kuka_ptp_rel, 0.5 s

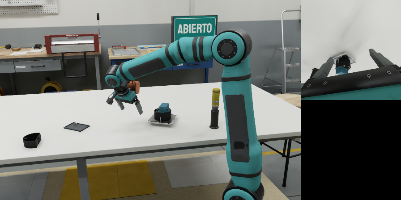R joints -50 4 108 -29 73 104, 529 399 111, 33 -32 -89, 70 72 0, 110. Camera -814 509 607, 94 -15 -32, -16 -99 -2

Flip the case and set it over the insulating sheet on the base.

PTP_REL {A1 -1.58, A2 6.49, A3 -8.47, A4 17.83, A5 0.09, A6 6.81}
